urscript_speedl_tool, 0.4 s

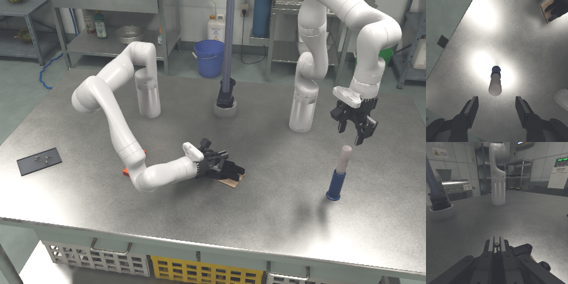R 32 902 1012, 73 24 64, 65 3 -76, 8. L 415 704 893, 0 100 0, -48 0 88, 62. Camera 978, 0 64 77, 100 0 0

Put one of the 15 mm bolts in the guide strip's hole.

speedl(in_tool([-0.008, 0.001, 0.006, 0.00, 0.00, 0.00]), a=5) # right
rq_move(254) # right
speedl(in_tool([0.000, 0.000, 0.000, 0.00, 0.00, 0.00]), a=5) # left
rq_move(69) # left
